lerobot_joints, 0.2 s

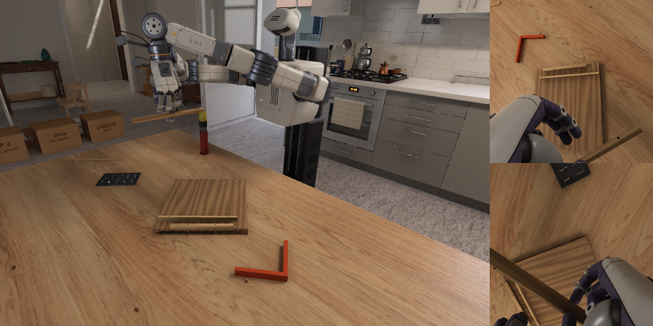R joints 94 9 -71 66 94 -87 152, 624 96 292, 9 87 -49, 0 -49 -87, 4, tips 18 34 106, 18 60 107, 6 45 63, -10 43 56, -22 42 51. L joints 108 8 -83 37 87 -113 118, 677 113 340, 0 -50 -87, 0 -87 50, 25, tips 15 -27 124, 24 -67 125, 6 -67 125, -10 -40 66, -21 -39 59. Torso joints 605. Base. Camera 963 996 564, -52 -74 -43, -82 57 1
{"right_j1.pos": 93.7, "right_j2.pos": 9.4, "right_j3.pos": -71.3, "right_j4.pos": 65.9, "right_j5.pos": 94.5, "right_j6.pos": -87.2, "right_j7.pos": 151.6, "right_grip.pos": 4, "right_thumb_x.pos": 18.0, "right_thumb_y.pos": 33.7, "right_thumb_z.pos": 105.8, "right_index_x.pos": 18.4, "right_index_y.pos": 60.4, "right_index_z.pos": 106.7, "right_middle_x.pos": 6.4, "right_middle_y.pos": 44.8, "right_middle_z.pos": 62.8, "right_ring_x.pos": -10.2, "right_ring_y.pos": 43.0, "right_ring_z.pos": 56.0, "right_little_x.pos": -21.5, "right_little_y.pos": 41.8, "right_little_z.pos": 50.6, "left_j1.pos": 107.9, "left_j2.pos": 8.5, "left_j3.pos": -83.2, "left_j4.pos": 37.2, "left_j5.pos": 87.0, "left_j6.pos": -113.2, "left_j7.pos": 118.2, "left_grip.pos": 26, "left_thumb_x.pos": 14.6, "left_thumb_y.pos": -26.8, "left_thumb_z.pos": 124.4, "left_index_x.pos": 23.9, "left_index_y.pos": -66.9, "left_index_z.pos": 125.3, "left_middle_x.pos": 6.4, "left_middle_y.pos": -67.2, "left_middle_z.pos": 125.3, "left_ring_x.pos": -9.9, "left_ring_y.pos": -39.8, "left_ring_z.pos": 66.2, "left_little_x.pos": -21.1, "left_little_y.pos": -39.4, "left_little_z.pos": 59.3, "t1.pos": 604.8, "forward.pos": 0.0, "left.pos": 0.0, "turn_left.pos": 0.0}

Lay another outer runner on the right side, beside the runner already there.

{"right_j1.pos": 93.7, "right_j2.pos": 9.4, "right_j3.pos": -71.3, "right_j4.pos": 65.9, "right_j5.pos": 94.5, "right_j6.pos": -87.2, "right_j7.pos": 151.6, "right_grip.pos": 0, "right_thumb_x.pos": 18.7, "right_thumb_y.pos": 43.0, "right_thumb_z.pos": 101.3, "right_index_x.pos": 20.0, "right_index_y.pos": 51.2, "right_index_z.pos": 102.5, "right_middle_x.pos": 6.5, "right_middle_y.pos": 44.6, "right_middle_z.pos": 63.5, "right_ring_x.pos": -10.4, "right_ring_y.pos": 43.3, "right_ring_z.pos": 55.9, "right_little_x.pos": -21.1, "right_little_y.pos": 41.7, "right_little_z.pos": 50.6, "left_j1.pos": 107.4, "left_j2.pos": 9.0, "left_j3.pos": -83.0, "left_j4.pos": 38.9, "left_j5.pos": 87.1, "left_j6.pos": -112.9, "left_j7.pos": 119.1, "left_grip.pos": 27, "left_thumb_x.pos": 14.6, "left_thumb_y.pos": -26.4, "left_thumb_z.pos": 124.9, "left_index_x.pos": 23.2, "left_index_y.pos": -67.1, "left_index_z.pos": 125.6, "left_middle_x.pos": 6.4, "left_middle_y.pos": -67.4, "left_middle_z.pos": 125.4, "left_ring_x.pos": -9.9, "left_ring_y.pos": -40.0, "left_ring_z.pos": 65.9, "left_little_x.pos": -20.9, "left_little_y.pos": -39.5, "left_little_z.pos": 59.0, "t1.pos": 604.8, "forward.pos": 0.0, "left.pos": 0.0, "turn_left.pos": 0.0}
